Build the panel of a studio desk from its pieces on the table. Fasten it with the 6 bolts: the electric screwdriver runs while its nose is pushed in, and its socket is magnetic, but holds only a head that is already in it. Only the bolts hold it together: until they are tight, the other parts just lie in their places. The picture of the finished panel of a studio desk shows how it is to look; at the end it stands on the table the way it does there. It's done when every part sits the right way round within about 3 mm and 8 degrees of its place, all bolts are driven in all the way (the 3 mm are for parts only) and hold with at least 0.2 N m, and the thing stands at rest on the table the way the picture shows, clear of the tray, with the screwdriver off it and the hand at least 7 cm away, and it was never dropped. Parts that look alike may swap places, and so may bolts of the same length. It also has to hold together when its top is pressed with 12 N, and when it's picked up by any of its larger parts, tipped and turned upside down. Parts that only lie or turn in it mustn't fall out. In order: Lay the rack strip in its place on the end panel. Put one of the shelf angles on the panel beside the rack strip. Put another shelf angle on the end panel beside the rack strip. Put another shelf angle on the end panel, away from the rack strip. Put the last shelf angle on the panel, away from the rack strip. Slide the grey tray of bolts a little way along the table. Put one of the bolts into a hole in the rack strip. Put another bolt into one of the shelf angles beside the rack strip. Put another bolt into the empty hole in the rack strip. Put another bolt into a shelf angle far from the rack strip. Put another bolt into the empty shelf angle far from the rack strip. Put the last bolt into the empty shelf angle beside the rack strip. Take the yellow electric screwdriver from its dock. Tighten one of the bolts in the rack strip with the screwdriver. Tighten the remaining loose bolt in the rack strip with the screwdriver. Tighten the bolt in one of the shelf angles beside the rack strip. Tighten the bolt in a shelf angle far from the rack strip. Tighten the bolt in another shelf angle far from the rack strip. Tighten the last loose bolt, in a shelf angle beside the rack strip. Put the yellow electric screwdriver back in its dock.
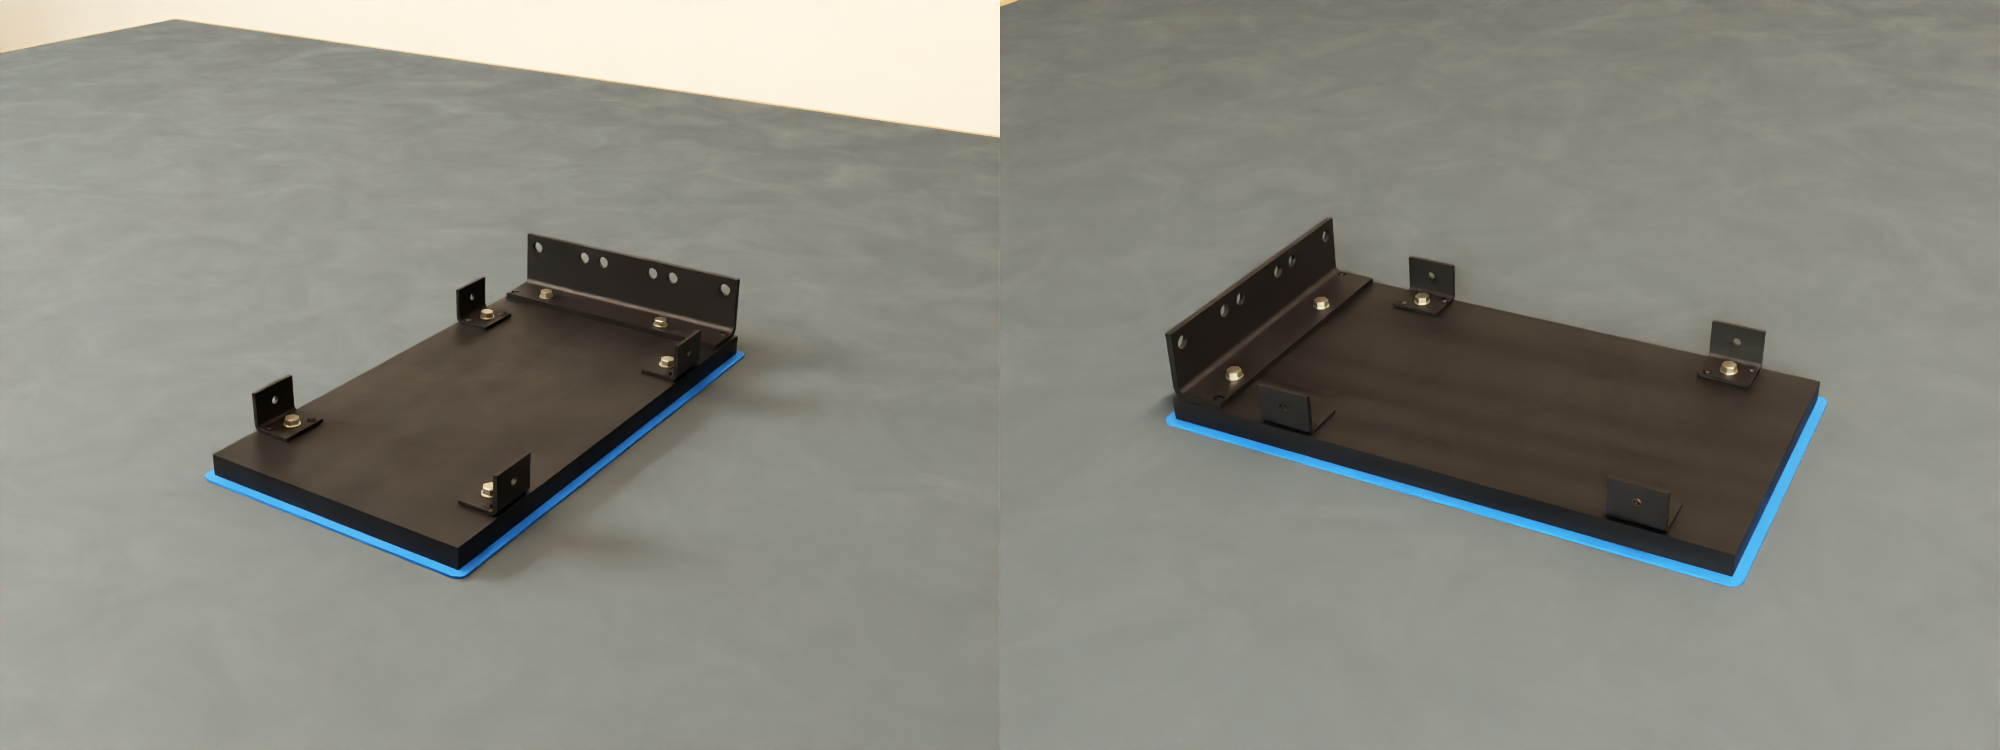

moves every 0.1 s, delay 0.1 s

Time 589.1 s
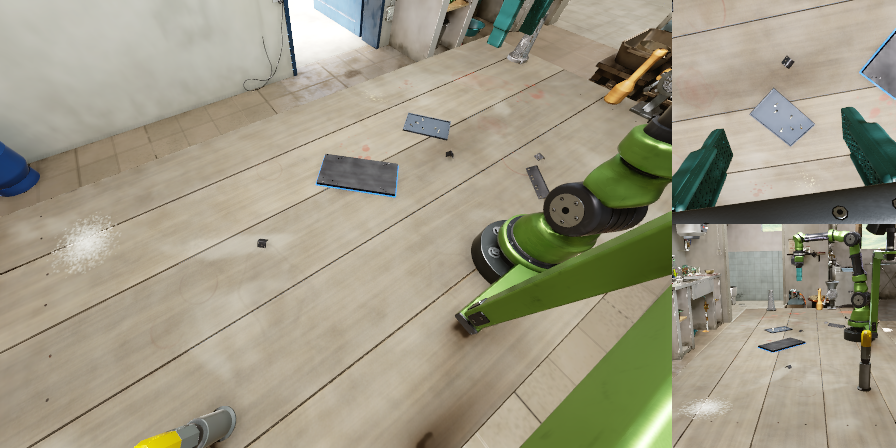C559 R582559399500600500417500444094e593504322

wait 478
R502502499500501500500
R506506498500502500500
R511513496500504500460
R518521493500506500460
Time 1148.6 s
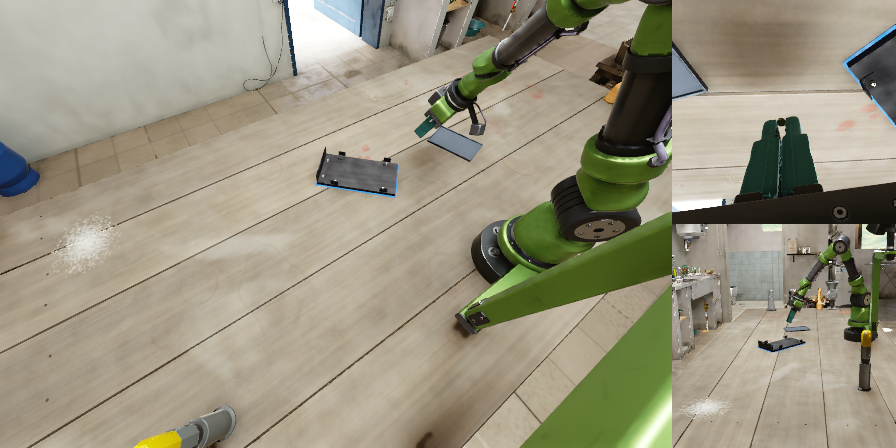C559 R550615396470591527434500425006e565511322

R475500495495473493500
R475500496496472492500
R475500496497472492500
R475500495498473492500
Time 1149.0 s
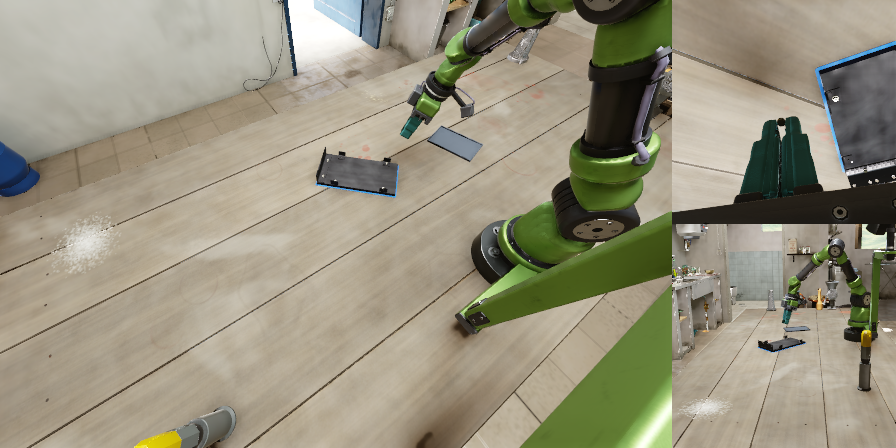C559 R539615394474596508471500404006e558515325

R475501495499473491500
R475501495500473491500
R475501495501473491500
R475501495502473491500
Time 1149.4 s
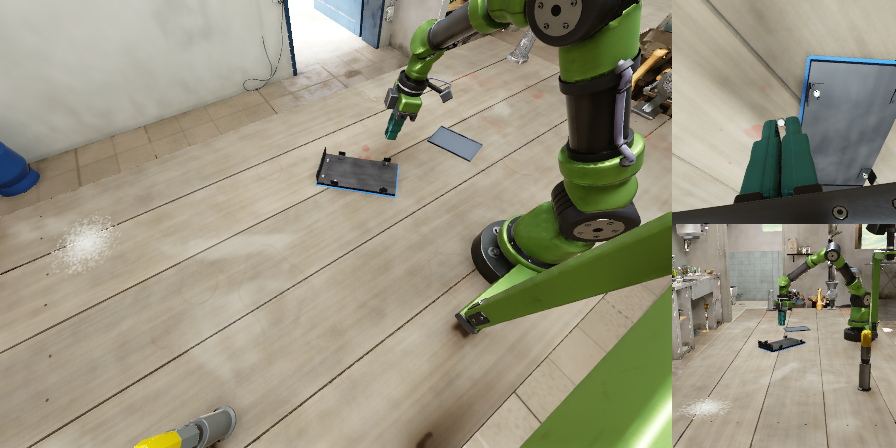C559 R528615392486599499512500401006e551520326

R475502496503473492500
R474503496503473492500
R473503495504473492500
R473504495505473493500
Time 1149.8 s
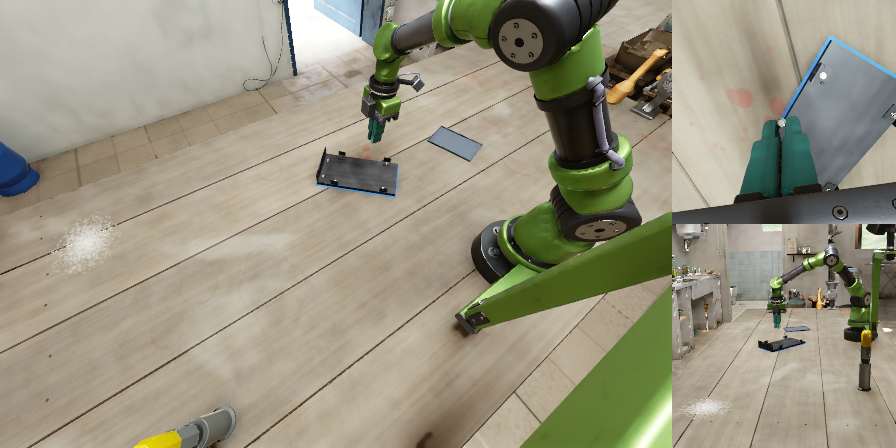C559 R517616389500600500552500414006e544525324

R473505494506473493500
R473506495507473494500
R473508495508473495500
R474510494508474496500
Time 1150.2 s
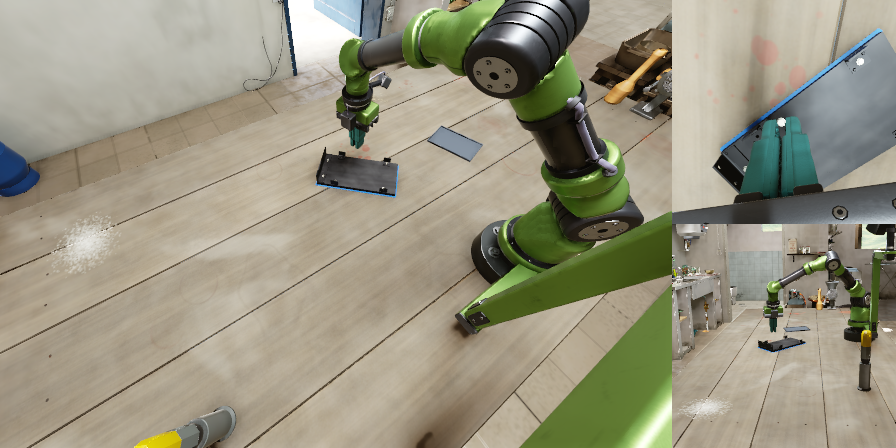C559 R505618387508599512582500443006e538529320

R476512494507475496500
R480513496507478497500
R488514498506484499500
R496514499503491500500
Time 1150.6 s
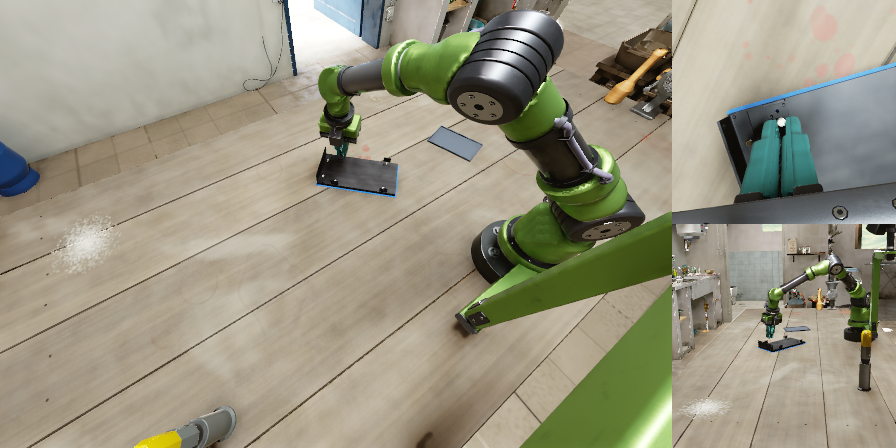C559 R496624385506597525597500475006e534534314

R499511500501495500500
R500506501501497500500
hold
R500501500
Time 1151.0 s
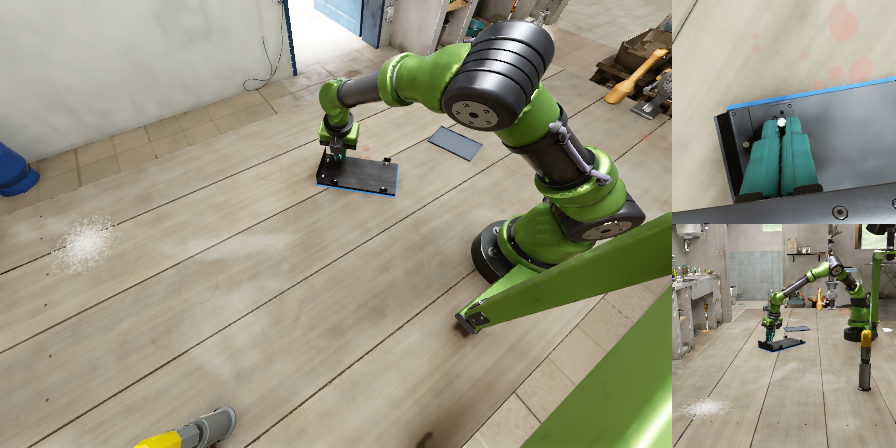C559 R495628385504596528598501482006e532535313

hold
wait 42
R501501501
R501502502
R501503503
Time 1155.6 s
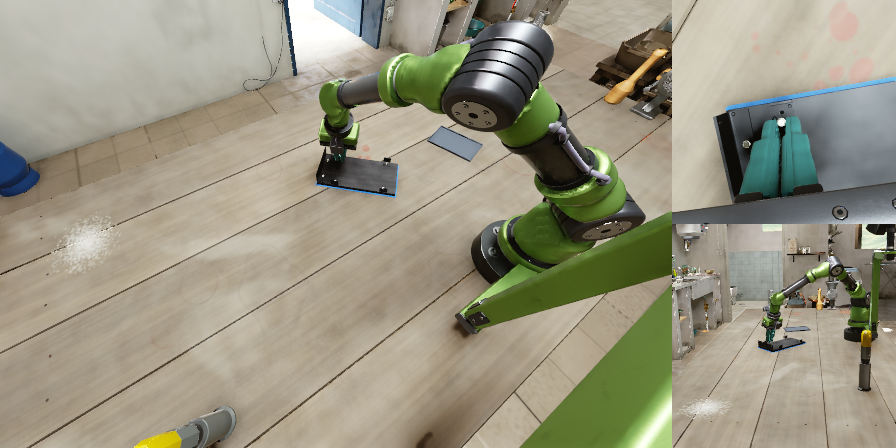C559 R495628385504596528598501482006e532535313

R500504503
R500504503
R500504502
R500503501
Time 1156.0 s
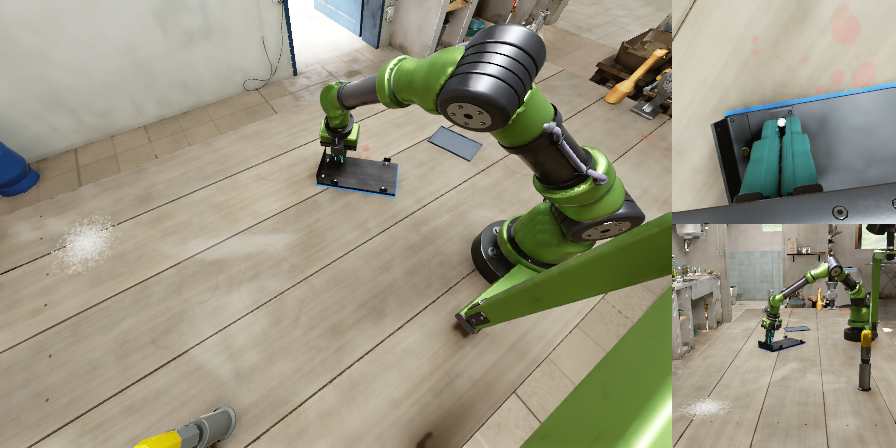C559 R496630386504596528598501482006e532536314

R500502500
R500502500
hold
R500501500
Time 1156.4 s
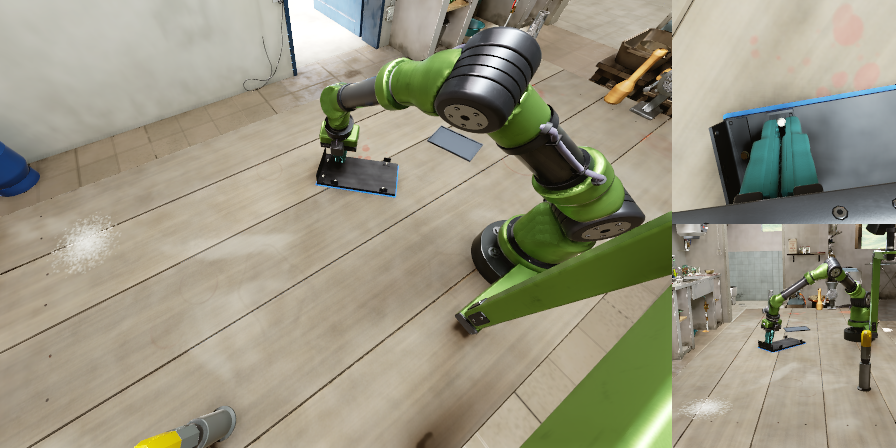C559 R496631386504596528598501482006e531537314

R500501500
hold
hold
hold
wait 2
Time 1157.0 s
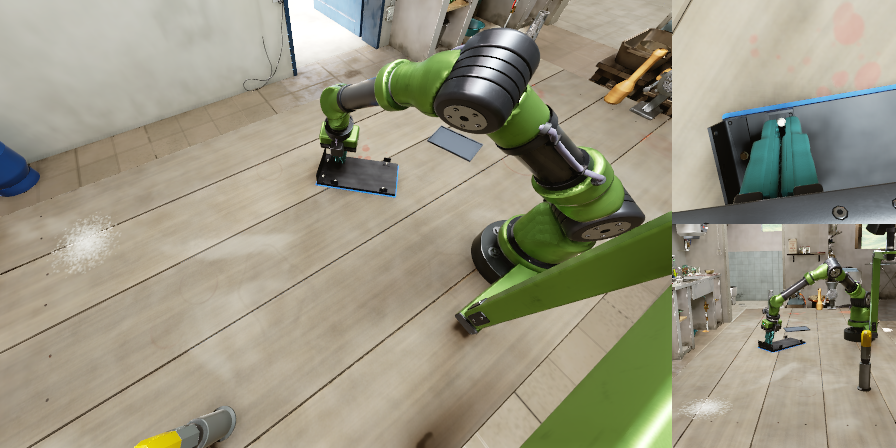C559 R496631386504596528598501482006e531537315

hold
hold
R500501500500500500506
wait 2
R500500500
hold
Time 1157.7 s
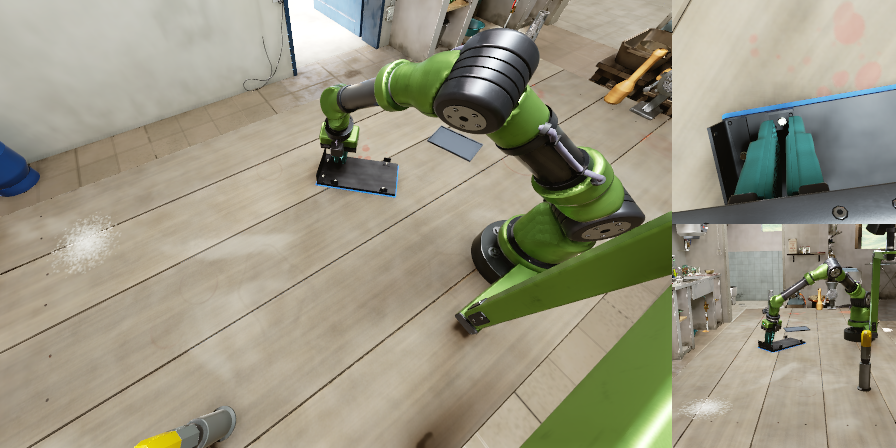C559 R496631386504596528598501482012e531537315

hold
hold
hold
hold
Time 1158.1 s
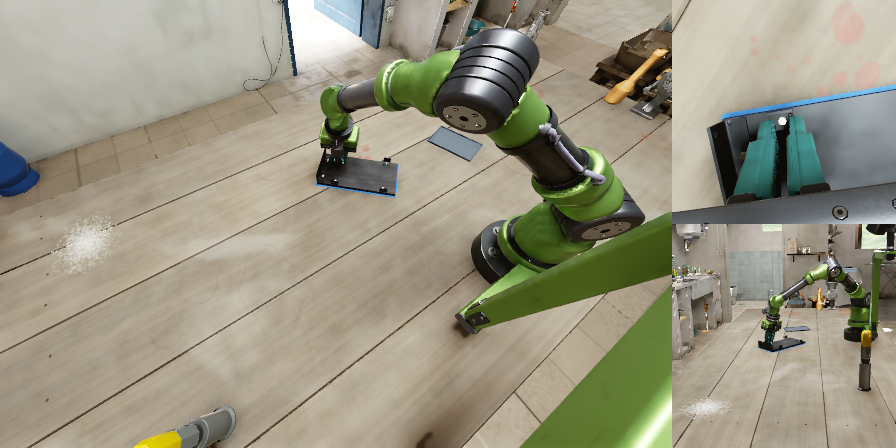C559 R496631386504596528598501482012e531537315

hold
hold
hold
hold
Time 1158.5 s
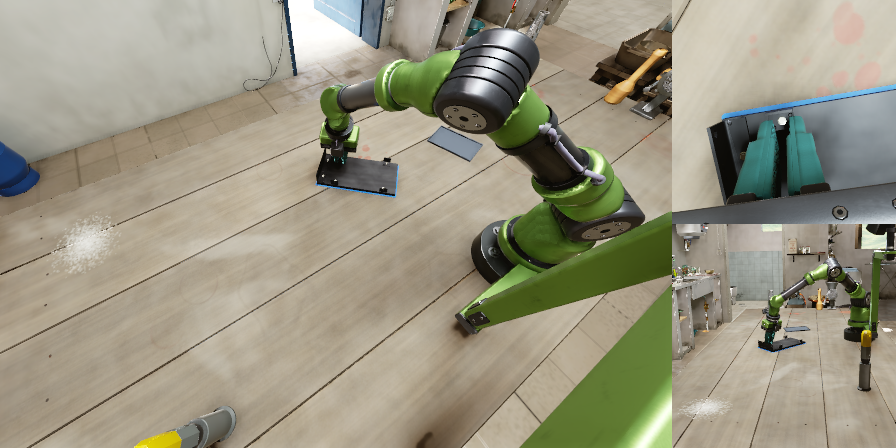C559 R496631386504596528598501482012e531537315

hold
hold
hold
hold
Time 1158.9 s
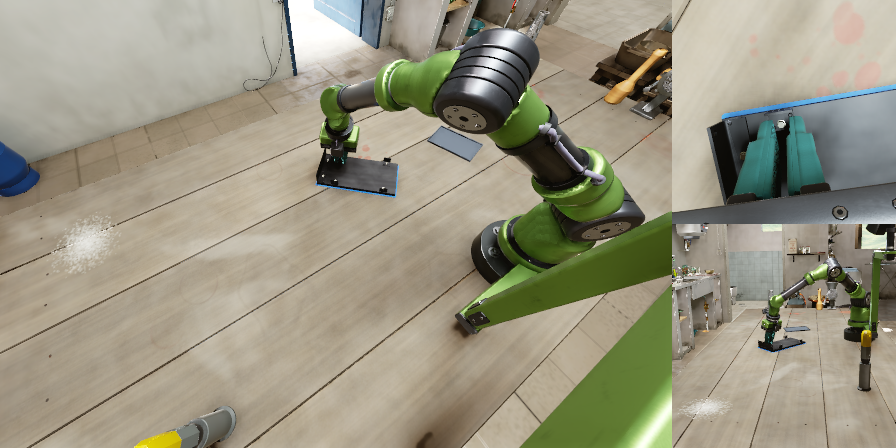C559 R496631386504596528598501482012e531537315

hold
hold
hold
hold
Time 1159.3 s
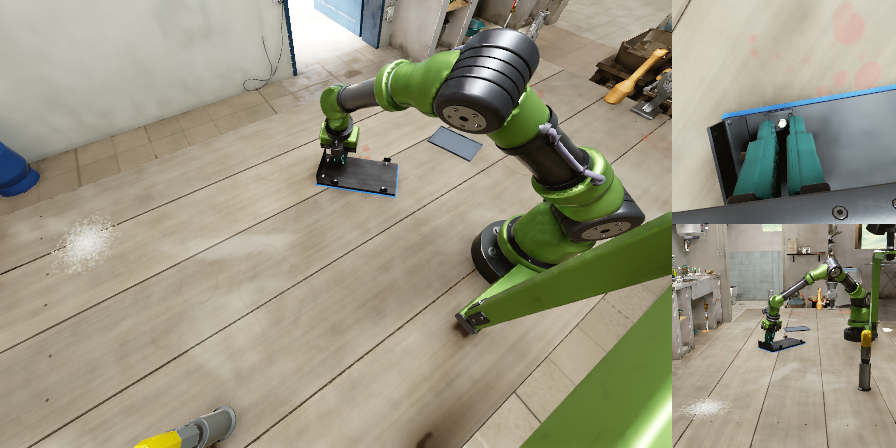C559 R496631386504596528598501482012e531537315

hold
hold
hold
hold
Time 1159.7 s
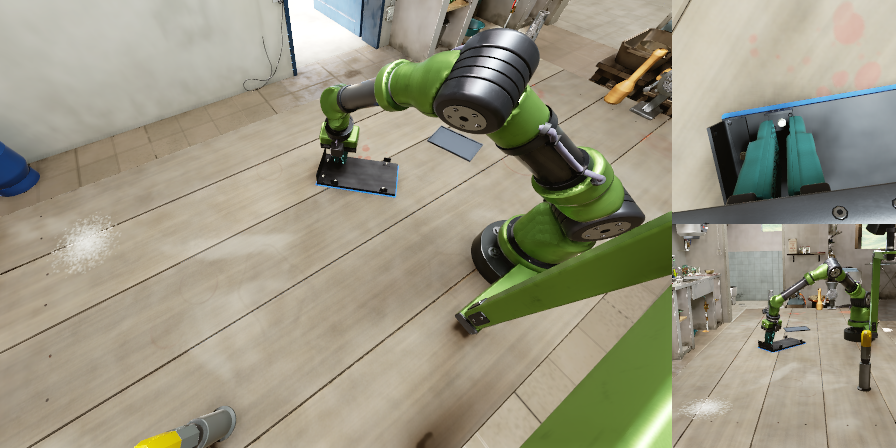C559 R496631386504596528598501482012e531537315

hold
hold
hold
hold
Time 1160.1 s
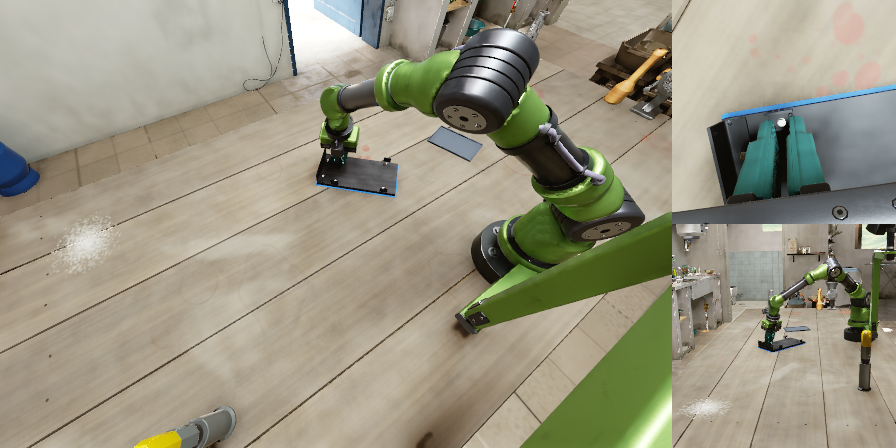C559 R496631386504596528598501482012e531537315

hold
hold
hold
hold
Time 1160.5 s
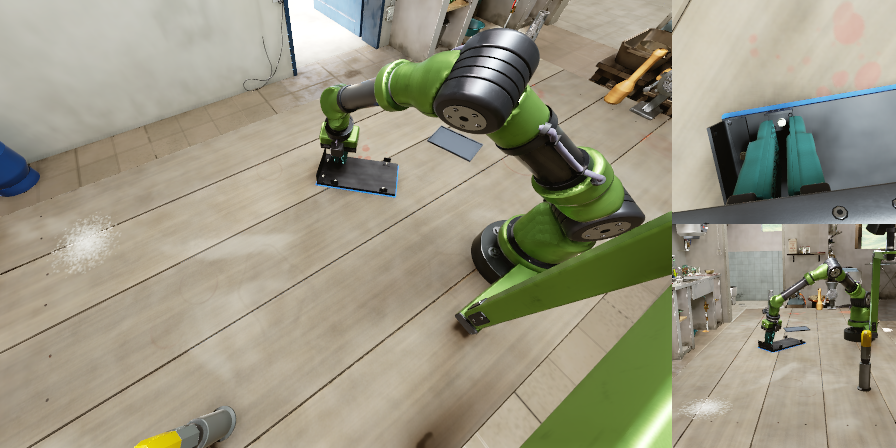C559 R496631386504596528598501482012e531537315

hold
hold
hold
hold
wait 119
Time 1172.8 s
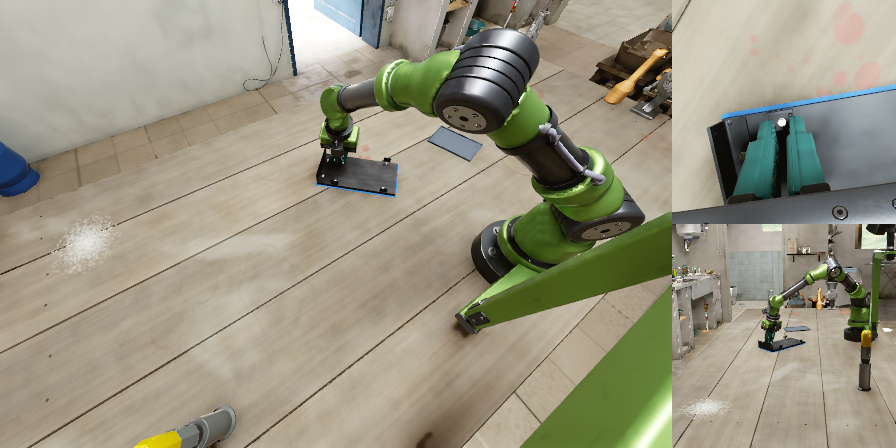C559 R496631386504596528598501482012e531537315

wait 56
R500499500
R500496500
R500493500
R500490500
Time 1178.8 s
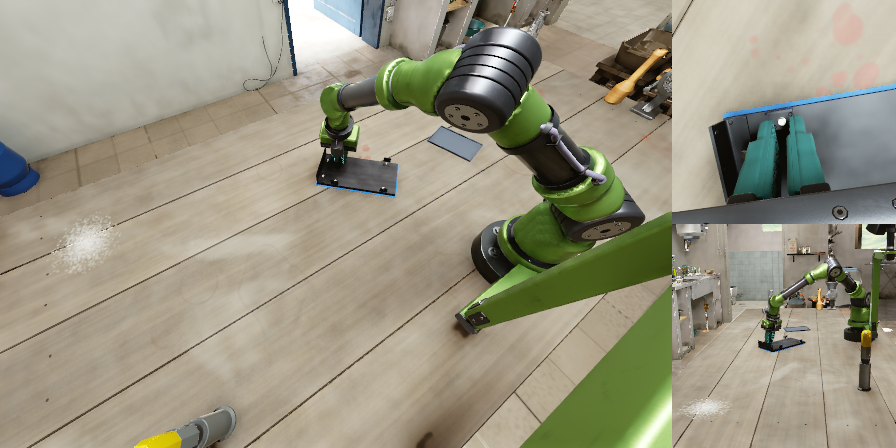C559 R496630386504596528598501482012e531537314

R500487500500500499500
R500481499500499498500
R498475495500499499540
R490474489499503504540
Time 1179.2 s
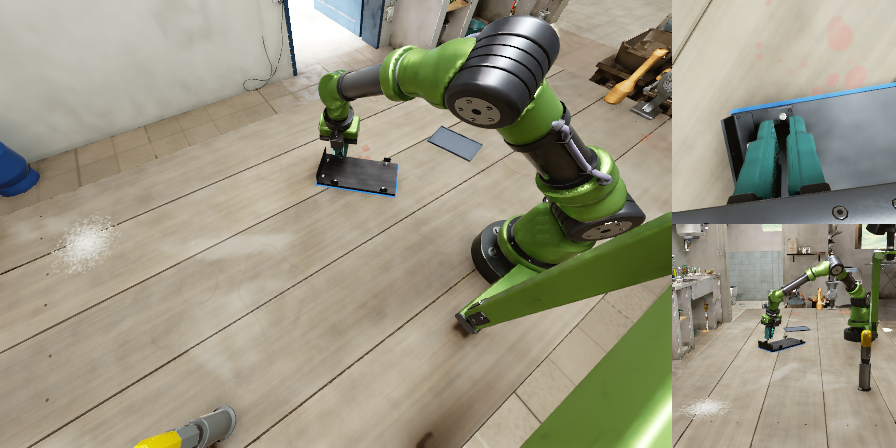C559 R496623386505596528599499483012e533534313

R481478484497507509540
R471490476495509513540e508491497
R464501470493510516530e508491503
R464505466491510516500
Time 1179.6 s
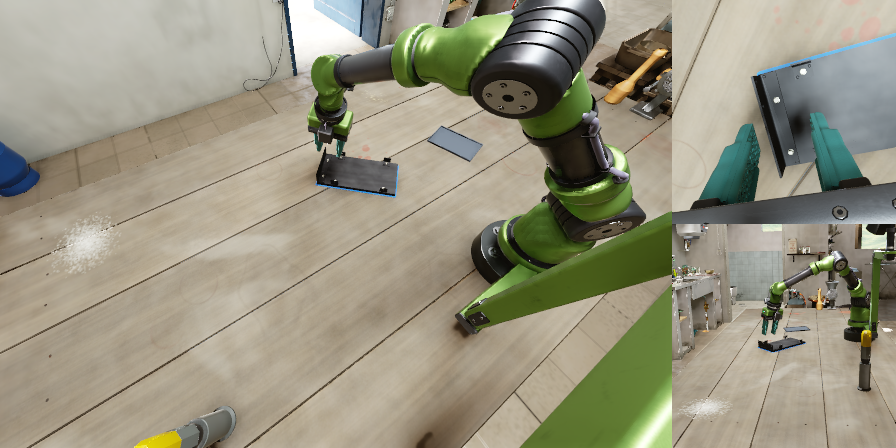C559 R486616377493597523595513473051e537529311

R465505464490509515500e507493504
R465505461489509514500
R466504460489510514500
R466502458488509513500e503497502
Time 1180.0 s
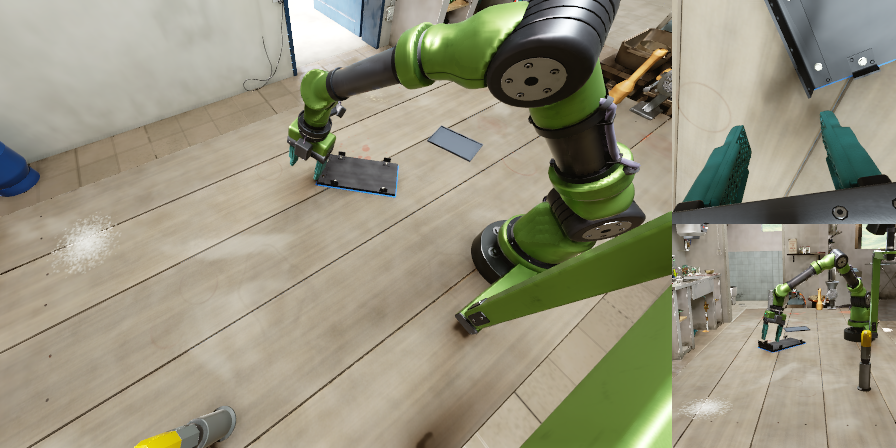C559 R471618360474596510585527456060e539527312

R468499459488510512500
R470496459487510512500
R472497457486510512500e503497502
R474495457486511511500e504497505
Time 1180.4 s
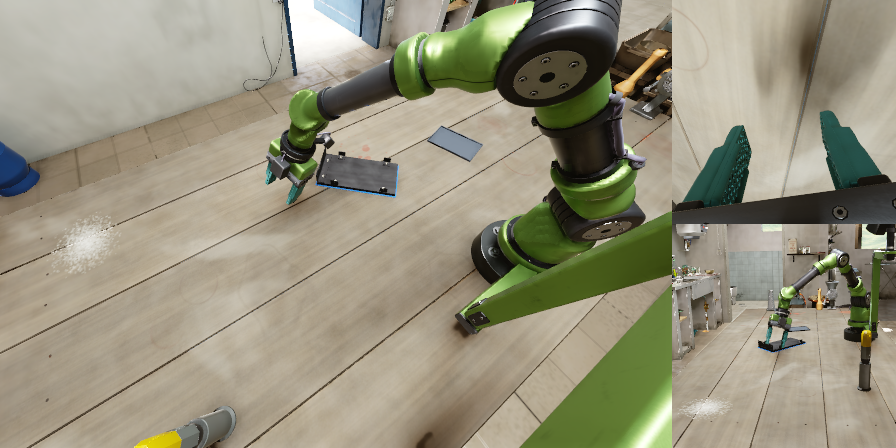C559 R457618342458591497572531438060e540526311

R475493457485512509500
R477492456484512509500
R478491455483512508500
R480488455482514507500
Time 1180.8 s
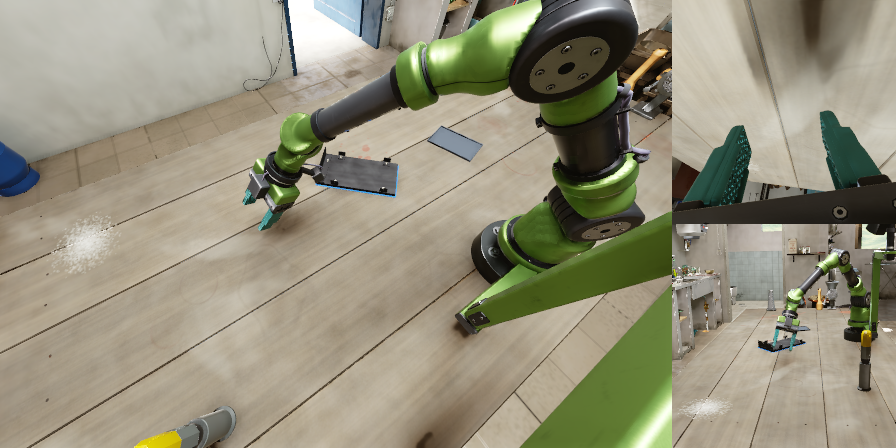C559 R447615322444582485555523419060e541525311

R481486454481514507500e503497502
R483484453480515506500
R485484455479516504500
R487484454478516502500e501499496
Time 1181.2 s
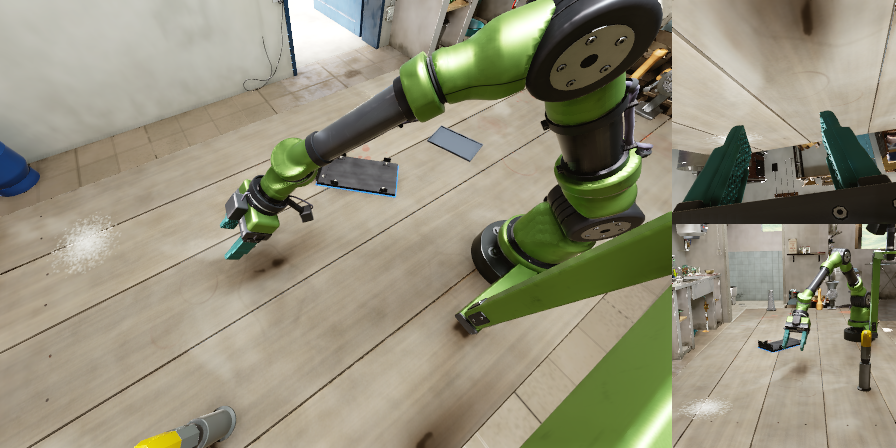C559 R439608302433571477533500406060e542524310

R489484456478517501500e501500502
R491484459478517500500
R493483463479518500500
R493482467479518499500
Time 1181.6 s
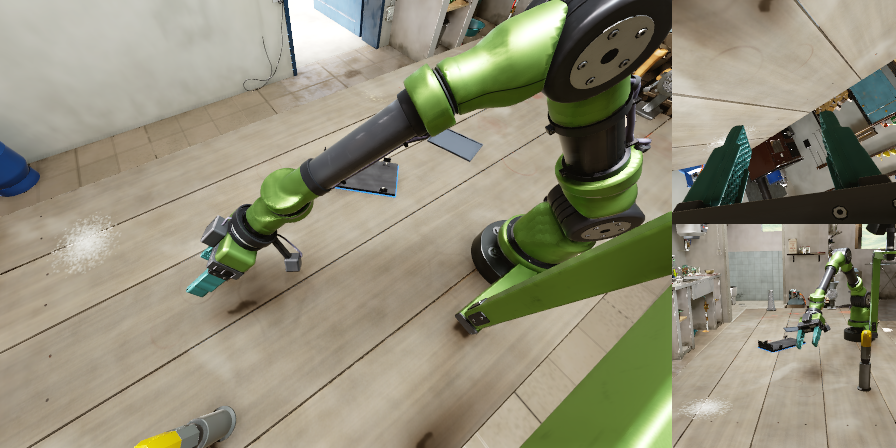C559 R435602283426562473508468405060e542524309

R491482471479518499500e499501500
R491481473479518498500e496504507
R492481477479519497500e495505508
R493482479479518496500
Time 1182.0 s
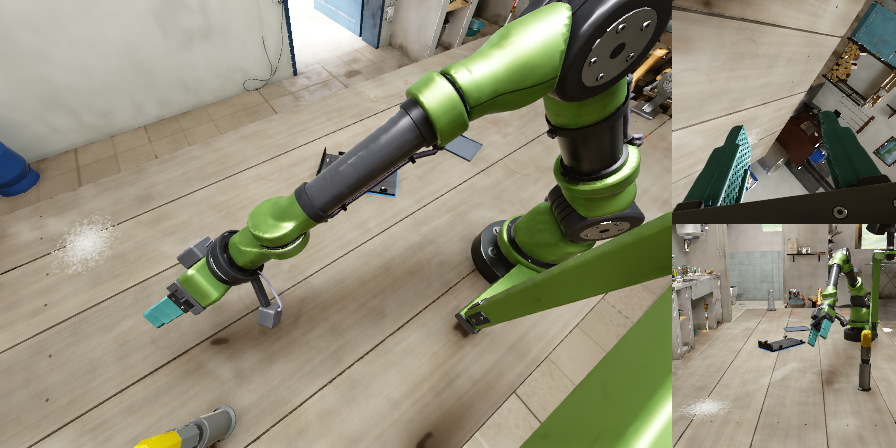C559 R432594270421556476481440422060e542524309

R495483480479518495500
R497484482480518494500
R498485483480517493500
R500486485479517493500
